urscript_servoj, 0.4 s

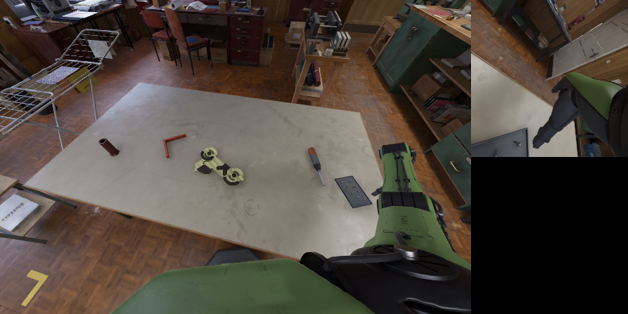R joints 29 49 39 -98 79, 306 -671 828, -34 16 -93, -53 -85 5, 72, tips 15 -13 123, 15 105 124, 6 44 74, -10 40 66. Torso joints 710. Base. Head -5 54. Camera 122 -8 1456, 59 -5 -81, -9 -100 0
servoj([0.5069, 0.8509, 0.6772, -1.7117, 1.3704])
rq_move(64)
set_thumb([0.015, -0.013, 0.123])
set_index([0.015, 0.105, 0.124])
set_middle([0.006, 0.044, 0.074])
set_ring([-0.010, 0.040, 0.066])
set_torso([0.710])
set_base([0.000, 0.000, 0.0000])
set_head([-0.0863, 0.9407])

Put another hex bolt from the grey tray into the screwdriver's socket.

servoj([0.4733, 0.8023, 0.8575, -1.7864, 1.3764])
set_thumb([0.015, -0.012, 0.123])
set_index([0.015, 0.106, 0.124])
set_middle([0.006, 0.044, 0.075])
set_ring([-0.010, 0.040, 0.065])
set_base([0.000, 0.000, -0.0012])
